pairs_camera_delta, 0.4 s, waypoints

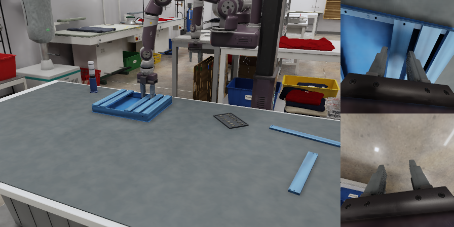R 176 -384 2066, 0 93 38, -99 4 -10, 50. L -116 -91 1501, 0 92 38, 91 15 -37, 41. Base. Camera 532, 0 -92 -38

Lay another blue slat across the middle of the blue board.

R: position x=+0 y=+0 z=+0 rotation rx=+0.1 ry=+0.0 rz=+0.0 | L: position x=+0 y=-2 z=-1 rotation rx=+0.2 ry=+0.1 rz=+0.0 grip=+5 | base forward=+0 left=+0 turn_left=+0.0
